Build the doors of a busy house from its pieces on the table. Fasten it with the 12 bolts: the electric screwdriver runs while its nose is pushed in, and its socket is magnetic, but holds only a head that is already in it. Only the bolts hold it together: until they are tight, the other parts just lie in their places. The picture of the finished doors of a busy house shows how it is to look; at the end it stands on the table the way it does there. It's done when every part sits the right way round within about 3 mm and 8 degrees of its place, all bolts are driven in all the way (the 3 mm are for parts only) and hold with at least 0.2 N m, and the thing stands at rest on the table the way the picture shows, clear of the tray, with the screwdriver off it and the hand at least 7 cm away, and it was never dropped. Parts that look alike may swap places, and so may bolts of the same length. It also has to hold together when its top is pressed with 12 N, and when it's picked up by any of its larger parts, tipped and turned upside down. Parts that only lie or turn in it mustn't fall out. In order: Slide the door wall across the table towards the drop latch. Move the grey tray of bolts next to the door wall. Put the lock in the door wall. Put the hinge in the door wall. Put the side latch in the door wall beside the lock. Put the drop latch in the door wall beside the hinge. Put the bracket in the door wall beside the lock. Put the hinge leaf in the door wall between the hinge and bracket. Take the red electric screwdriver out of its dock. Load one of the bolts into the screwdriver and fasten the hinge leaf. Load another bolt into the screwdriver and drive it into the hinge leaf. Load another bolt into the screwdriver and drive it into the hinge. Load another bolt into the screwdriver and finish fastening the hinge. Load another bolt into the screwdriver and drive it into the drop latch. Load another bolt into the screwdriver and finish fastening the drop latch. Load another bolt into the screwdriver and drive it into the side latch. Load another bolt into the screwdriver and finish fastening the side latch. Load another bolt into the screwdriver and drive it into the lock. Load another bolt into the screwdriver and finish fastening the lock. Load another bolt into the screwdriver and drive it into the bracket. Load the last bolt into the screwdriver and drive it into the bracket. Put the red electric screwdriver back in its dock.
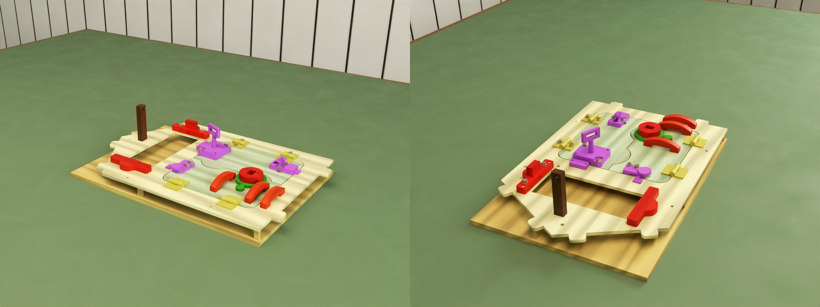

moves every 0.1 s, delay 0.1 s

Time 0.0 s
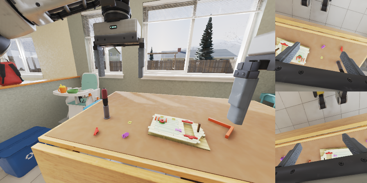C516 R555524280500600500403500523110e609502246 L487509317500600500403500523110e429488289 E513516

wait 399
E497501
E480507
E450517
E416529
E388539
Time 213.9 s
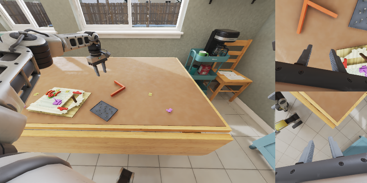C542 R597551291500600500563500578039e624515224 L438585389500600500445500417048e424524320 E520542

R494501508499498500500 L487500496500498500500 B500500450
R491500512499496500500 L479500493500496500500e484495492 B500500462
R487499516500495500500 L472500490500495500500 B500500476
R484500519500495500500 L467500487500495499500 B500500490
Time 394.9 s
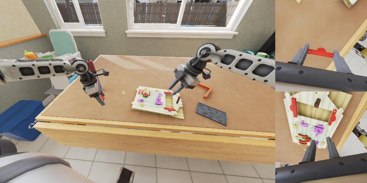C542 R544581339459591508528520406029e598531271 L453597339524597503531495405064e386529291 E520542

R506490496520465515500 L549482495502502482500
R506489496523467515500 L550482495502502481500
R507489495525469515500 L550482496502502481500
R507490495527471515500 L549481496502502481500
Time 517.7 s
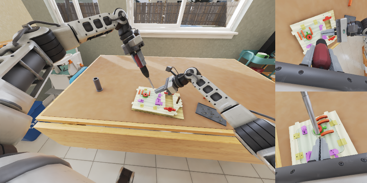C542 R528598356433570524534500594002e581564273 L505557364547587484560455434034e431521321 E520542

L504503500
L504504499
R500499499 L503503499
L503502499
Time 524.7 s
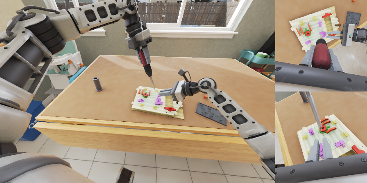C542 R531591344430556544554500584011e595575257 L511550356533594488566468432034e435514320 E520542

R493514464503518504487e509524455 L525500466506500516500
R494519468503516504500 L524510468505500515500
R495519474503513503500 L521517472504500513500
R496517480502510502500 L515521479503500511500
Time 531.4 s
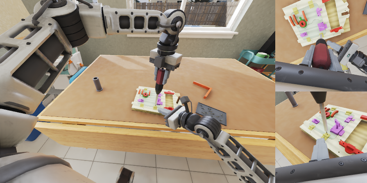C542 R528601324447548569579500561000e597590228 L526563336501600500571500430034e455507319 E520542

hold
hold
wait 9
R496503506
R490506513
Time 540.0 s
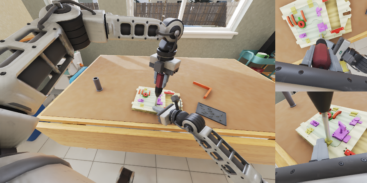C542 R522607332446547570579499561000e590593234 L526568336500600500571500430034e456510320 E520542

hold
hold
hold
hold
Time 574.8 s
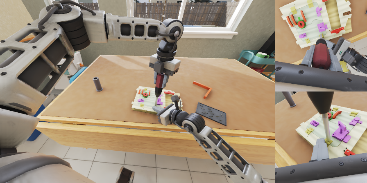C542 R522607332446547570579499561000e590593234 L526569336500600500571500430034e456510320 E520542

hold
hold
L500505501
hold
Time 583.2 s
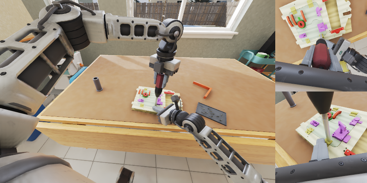C542 R522606332446547570579500561000e590593234 L526568336501600500571500430034e455510320 E520542

L500475499
L497471503500500498500
L491472512498500494500
R501501499 L483477522497500490500
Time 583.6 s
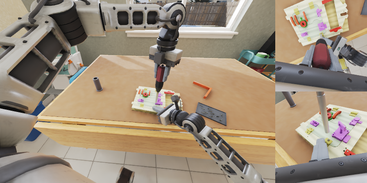C542 R522607332446547570579500561000e590593234 L525558337503600500571498430034e454507319 E520542

R502492497 L476484528495500487500
R507484495496503501500 L473488532494500485500e464510502
R515481496490508505500 L473489534494500484500
R523484498483514510500 L473490534495500485500
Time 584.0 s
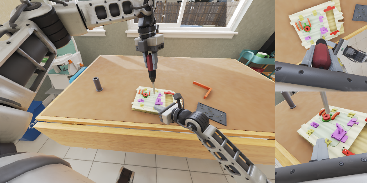C542 R525602331448550570581504558000e591593233 L514552350523597492569478431034e441509320 E520542

R528487500476520513500 L474491532495500486500
R530489500473524515500 L476491528496499487500
R530491501472525516500 L481491523497499489500
R531493501472526515500 L488493516498500492500
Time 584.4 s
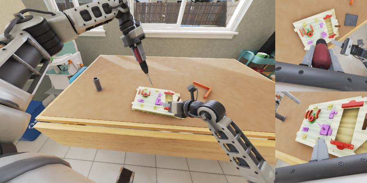C542 R537597330457564564590537524000e591592236 L503548363542589486563459434034e433515320 E520542

R533493501473528514500 L495496507
R533494500474530513500
R533497499476531512500
R533500499477532510500 L500499500
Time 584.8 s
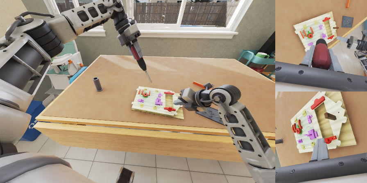C542 R553594331468581550574554461000e590588245 L501547366547587484560456434034e432516320 E520542

R532502499477533509500
R532503499478534507500e509485515
R533505499480535506500e521477511 L500499499499500499500
R534506499481536504514e523475508
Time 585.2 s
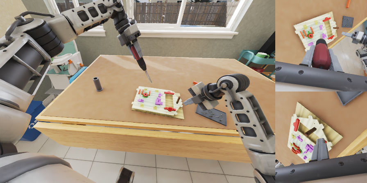C542 R565595330478590536542543420000e591584250 L501547366547587484560456434034e432516320 E520542

R533508499482537503507e518476508 L500499500
R532510499483538502494e513479508
R532512499485538500500e510480508
R531513498486537498503e507483509
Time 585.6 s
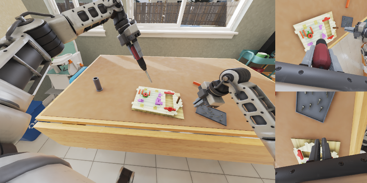C542 R580599330490597520489519402006e599574253 L501547366547587484560455434034e432516320 E520542

R528513498487535498500e503485510
R524512499488531498500e501486510
R519508499491524498500
R513505499494516499500
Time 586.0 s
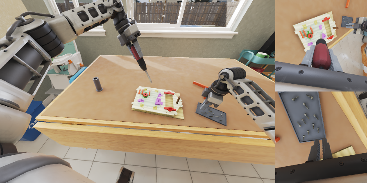C542 R592605329499600502440501420009e600566258 L501547366547587484560455434034e432516320 E520542

R506502499498507499500
hold
R500500500500500500500
hold
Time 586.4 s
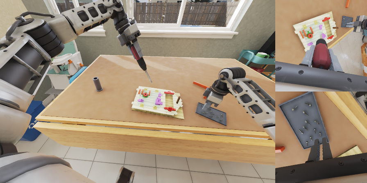C542 R594605329500600500435500424009e600566259 L501547366547587484560455434034e432516320 E520542

hold
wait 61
R500505500500499500500
R500511500500498500500
R500515499500498500500
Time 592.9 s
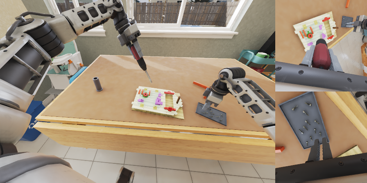C542 R594606329500600500436500424009e600566259 L501547366547587484560455434034e432516320 E520542

R500514499500498500500
R500511500
R500508501
R500507501
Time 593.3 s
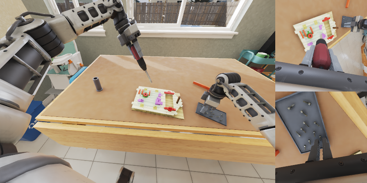C542 R594612329500600500438500422009e599568258 L501547366547587484560455434034e432516320 E520542

R499507500
hold
R500501499
hold
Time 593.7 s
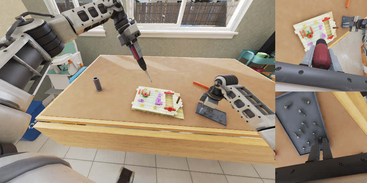C542 R594614330500600500438500422009e599568258 L501547366547587484560455434034e432516320 E520542

hold
hold
hold
R500501500500500500491
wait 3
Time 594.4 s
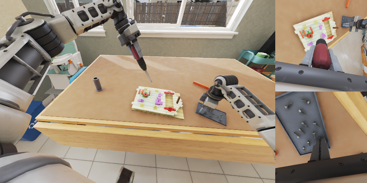C542 R594614330500600500438500422002e599568258 L501547366547587484560455434034e432516320 E520542

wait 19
R500498499 L501501499
R500488499500499500500 L504506498
R498476501501495501500 L505512497
R491468504503486502500 L506516495
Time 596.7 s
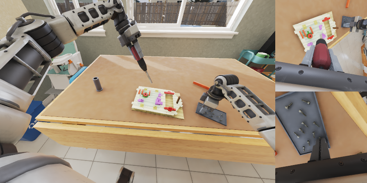C542 R594612329500600500438500421002e599568258 L502548366547587484560455434034e432517320 E520542

R484467507505476504500 L506516495
R478469509506466505500 L505513495
R474471511507461505500 L504509496
R471472511508459506500
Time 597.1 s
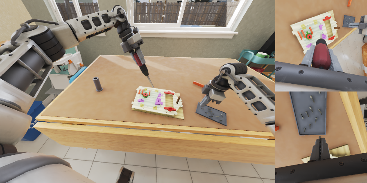C542 R587599332494600506468504405002e601563260 L505555364547587484560455434034e431520321 E520542

R470474511509459506500
R471477512510459505500
R473481513512459504500
R473485512513459504500
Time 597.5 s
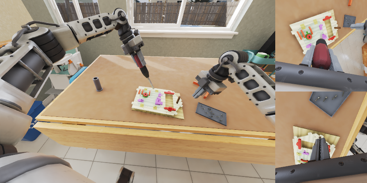C542 R573586338479597512535519408002e598557265 L505557363547587484560455434034e430521321 E520542

R473489511514460503500
R473493511516461503500
R474496511518461503500e491505505
R474500511519462502500
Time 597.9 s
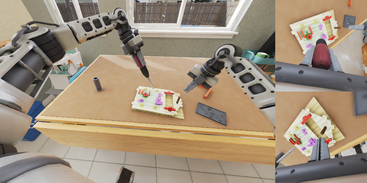C542 R563582342468593515575535444002e596556268 L505557363547587484560455434034e430521321 E520542

R474504512520462501500
R473506511521463500500
R472509511522464500500
R472511512523464500500
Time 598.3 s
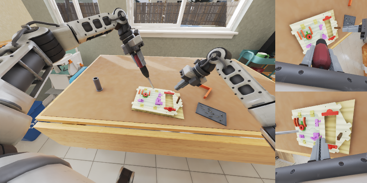C542 R551583347455587520589545505002e592559270 L505557363547587484560455434034e430521321 E520542

R472513512525465500500
R473517511526466499500
R474518510526467499500
R475517510525469500500
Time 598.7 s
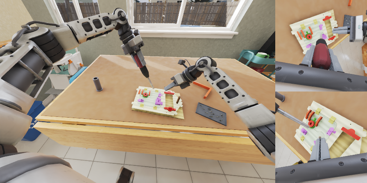C542 R539589352444579524571531563002e587563271 L505557363547587484560455434034e430521321 E520542

R479515508522473500500
R483511506518479499500
R488507504512486499500
R495503502506493500500
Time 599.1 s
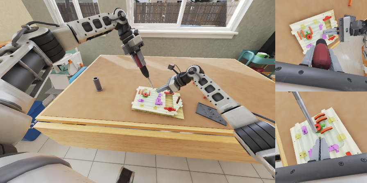C542 R529596356435572524539505592002e581565273 L505557363547587484560455434034e430521321 E520542

hold
R501500499
hold
hold
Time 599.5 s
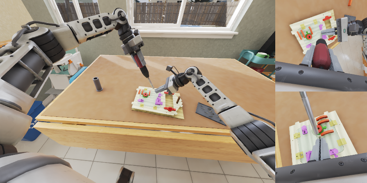C542 R528597356433571524534500594002e579566273 L505557363547587484560455434034e430521321 E520542

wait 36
L500499500
L503500500
L505502500
R500499500 L506502501
L505502501
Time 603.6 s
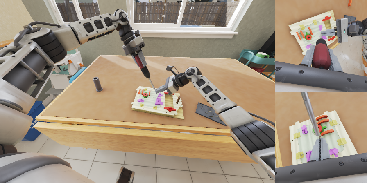C542 R528597356433571524534500594002e579566273 L507558364547587484560455434034e432521321 E520542

L504502500
L502502499
L501502499
L500502499
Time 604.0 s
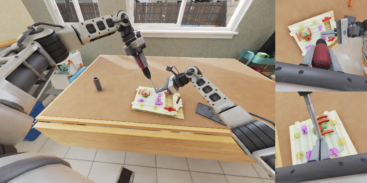C542 R528597356434571524534500594002e579566273 L508559364547587484560455434034e433521321 E520542

L499502500
L498502500
L498503501
L499503500501500500500
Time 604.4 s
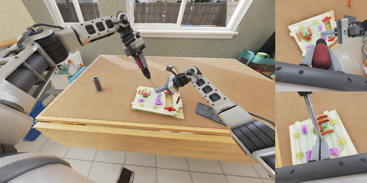C542 R528597356434571524534500594002e579566273 L507559364548586483560454434034e432522321 E520542

R499498500501500504500 L501502500
R499498500502500506500 L502500499
R498498500502500507500 L503500499
R498498500502501507500 L503501499
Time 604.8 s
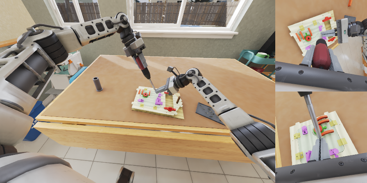C542 R528597356430567525534501594002e580567272 L508560364548586484560455434034e432522321 E520542

L503502499
L504503498
L504504498
L505504498
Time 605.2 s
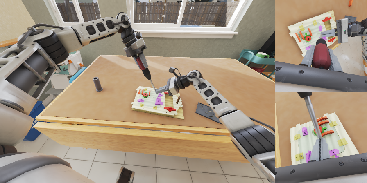C542 R528598356428564526535501594002e580569271 L508560363547587484560455434034e432522321 E520542

L504503499
L502501499
L499499500
L497497501
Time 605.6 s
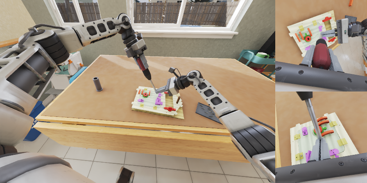C542 R528598356428564526535501594002e580569271 L509560363547587484560455434034e432522322 E520542

hold
hold
R499499500 L500499500
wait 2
L501500500
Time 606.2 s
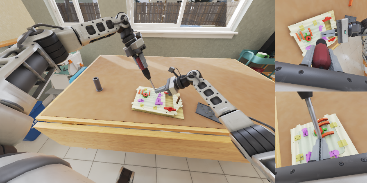C542 R528597356427564526535501594001e580568271 L508560364547587484560455434034e432522321 E520542

hold
hold
hold
hold
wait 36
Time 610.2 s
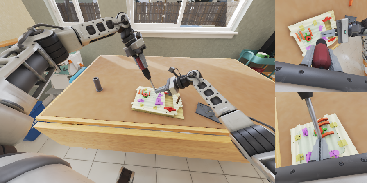C542 R528597356427564526535501594001e580568271 L508560363547587484560455434034e432522321 E520542

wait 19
R499500500500500500514
R499500500500500500509
R500500500
R506496497 L497493502e500494499
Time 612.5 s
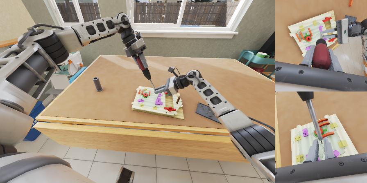C542 R527597357427564526535501594011e580568271 L508560363547587484560455434034e432522321 E520542

R514489495499500500500 L493485503
R521484492493507500500 L496479495502500503500
R525481491484517500500 L504477482503500507500
R527482490477524500500e516493494 L514477472504500512500
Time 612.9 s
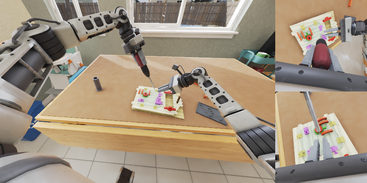C542 R532592355429565526538505592010e584567270 L506555363546588485561457434034e432518321 E520542

R527483491474527500500 L519479468505500514500
R526486491472529501500 L522488465505500515500
R527486490472531501500 L522498464505500515500
R527487489473531500500 L521507465505500515500
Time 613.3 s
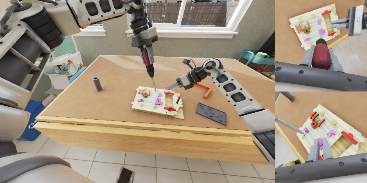C542 R545585350440576526573539556010e592562268 L515548348524597493569478431034e441507319 E520542

R527489489474532500500 L519514466505500514500
R526491490475533499500 L516520471504500512500
R527493489477534499500 L513523477503501509500
R526496489478535498500 L508523486501501505500
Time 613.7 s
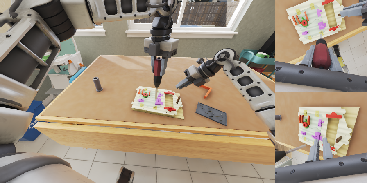C542 R556580346451584522587549506010e596558267 L522554336506600499571495430034e449504318 E520542

R527500489479535498500 L503521494
R527503490481536497500 L500513498
R528506489482537497500
R528510489484537497500e505502495 L500499500
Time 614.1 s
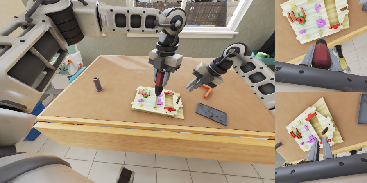C542 R568580342464592517575539447010e600555265 L524563332501600500571499429034e453506319 E520542

R529514490485538496500
R528518490486539495500
R527521489488539495500
R526525488490539494500
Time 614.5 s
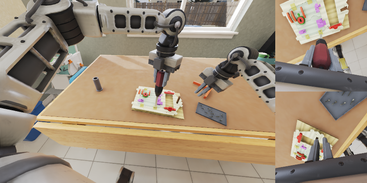C542 R582587337480597512527517405010e603557261 L524563332501600500571499429034e453506319 E520542

R526528489491539494500
R525528489491538494500
R524528489492535494500
R519523491494529494500
